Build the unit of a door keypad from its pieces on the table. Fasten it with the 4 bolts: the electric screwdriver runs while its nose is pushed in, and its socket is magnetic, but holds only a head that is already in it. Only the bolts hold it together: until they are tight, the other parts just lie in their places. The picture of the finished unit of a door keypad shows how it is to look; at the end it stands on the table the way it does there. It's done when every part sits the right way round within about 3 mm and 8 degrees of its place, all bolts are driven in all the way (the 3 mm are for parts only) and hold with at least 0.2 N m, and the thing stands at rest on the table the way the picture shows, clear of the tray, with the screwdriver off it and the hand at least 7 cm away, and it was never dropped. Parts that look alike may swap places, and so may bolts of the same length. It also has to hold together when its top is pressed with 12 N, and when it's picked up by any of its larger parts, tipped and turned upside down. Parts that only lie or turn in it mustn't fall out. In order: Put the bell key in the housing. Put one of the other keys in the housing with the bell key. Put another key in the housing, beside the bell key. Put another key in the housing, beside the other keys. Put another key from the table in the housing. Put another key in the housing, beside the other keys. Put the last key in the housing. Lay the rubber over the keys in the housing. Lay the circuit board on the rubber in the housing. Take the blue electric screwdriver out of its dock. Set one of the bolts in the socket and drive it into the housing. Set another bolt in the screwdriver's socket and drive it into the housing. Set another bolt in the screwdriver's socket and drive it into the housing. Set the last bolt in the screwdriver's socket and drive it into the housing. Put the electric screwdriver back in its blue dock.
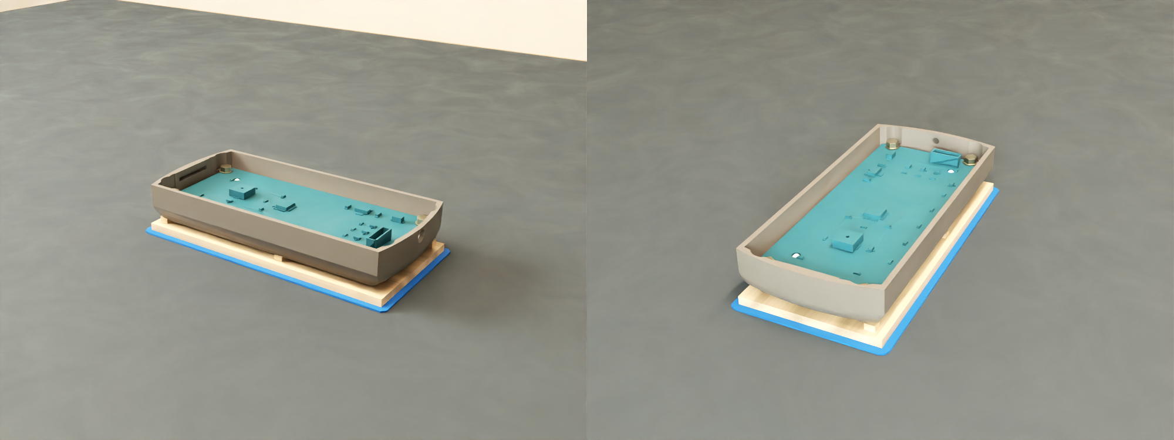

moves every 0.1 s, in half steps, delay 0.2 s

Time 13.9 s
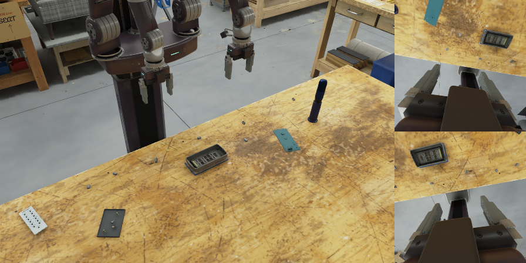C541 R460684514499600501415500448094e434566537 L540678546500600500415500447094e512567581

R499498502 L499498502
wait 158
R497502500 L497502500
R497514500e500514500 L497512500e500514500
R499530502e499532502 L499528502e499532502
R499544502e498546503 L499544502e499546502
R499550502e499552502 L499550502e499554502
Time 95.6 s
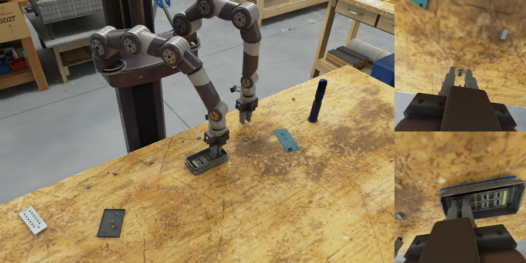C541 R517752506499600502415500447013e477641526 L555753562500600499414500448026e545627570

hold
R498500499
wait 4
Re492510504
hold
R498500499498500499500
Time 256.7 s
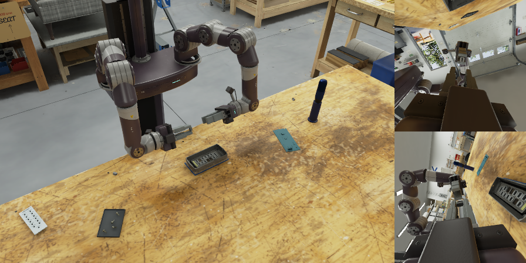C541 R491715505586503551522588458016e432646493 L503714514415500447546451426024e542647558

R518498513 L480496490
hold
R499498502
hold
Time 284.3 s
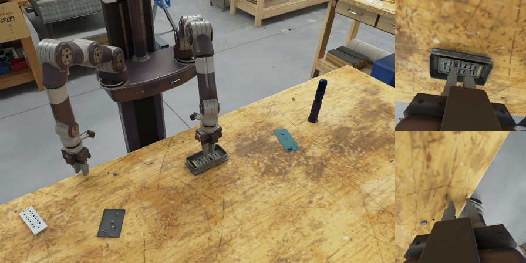C541 R380753483501600501408500539028e384628496 L509743499500600500415500447019e500632543

R569486503
R582492502
R587496499502498501500
R584500499
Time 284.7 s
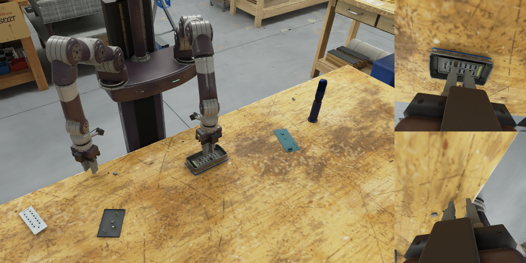C541 R392751484500600501408500538028e392625496 L509743499500600500415500447019e501632543

R578504502
R559508503
R542514503
R520510502
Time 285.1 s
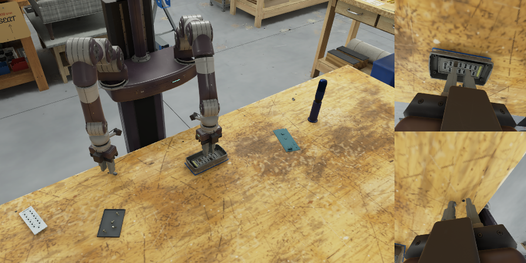C541 R409751483500600502407499538028e407625494 L509743499500600500415500447019e500632543

R508504503
R500500503498498499500
R500498503
R500498503500500500500
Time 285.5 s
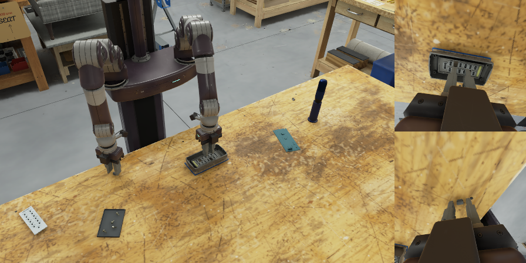C541 R413753483500600502407499538028e412627493 L509743499500600500415500447019e500632543

hold
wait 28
R500498503500500500497
R502502501500504500507
R502506501498508499500
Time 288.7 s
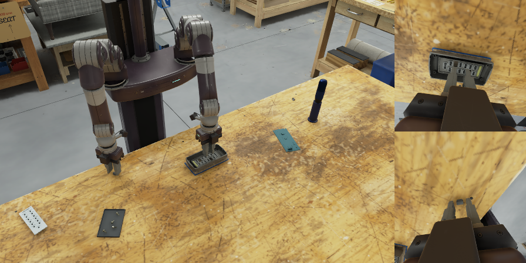C541 R413754484500600501407499537028e412627493 L509743499500600500415500447019e500632543

R502506501
R500504503500502500500
R500502503
R500502503
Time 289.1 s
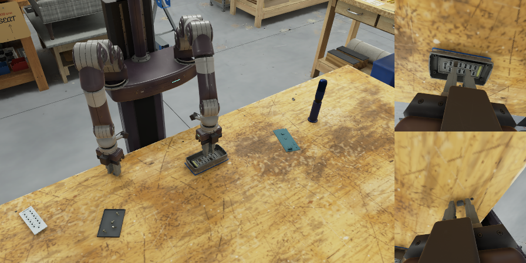C541 R413755483500600501409500541025e412628492 L509743499500600500415500447019e500632543

hold
hold
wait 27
R500498503500500500475
hold
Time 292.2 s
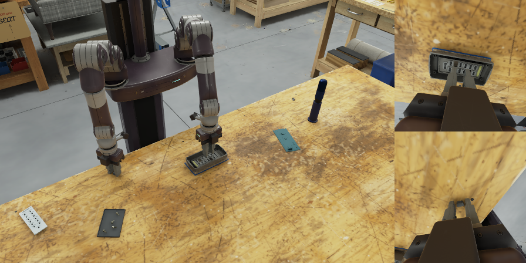C541 R413756484500600501409499541025e412629492 L509743499500600500415500447019e500632543

hold
hold
R500498500
R502484497497500500500 L506488499497498498500
R504466491494498501500e504474532 L512474497493496495500
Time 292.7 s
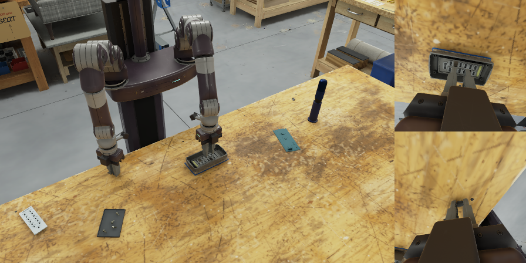C541 R413756484500600501409499541016e412629492 L509743499500600500415500447019e500632543

R508458479487492501500 L525468493488490489500e502476514
R513464465479484495500 L538474488482484484505
R521470451473482493500 L546476481474482484500
R528476441471482496500 L549484483470482486500
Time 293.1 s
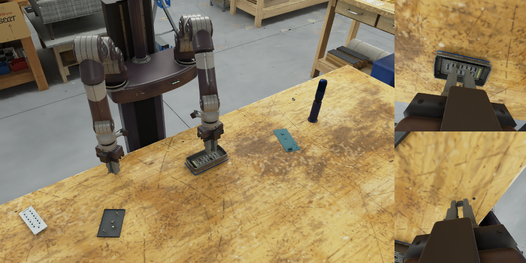C541 R413750481500600497408502538016e412624496 L511740498504600495417501444019e500629545

R541472439470480493500 L553480484469482492500
R557470445473478486500 L554478487468484497500
R571468460481476479500 L554478487466486500500
R576470476487474476500 L553478488466488503500
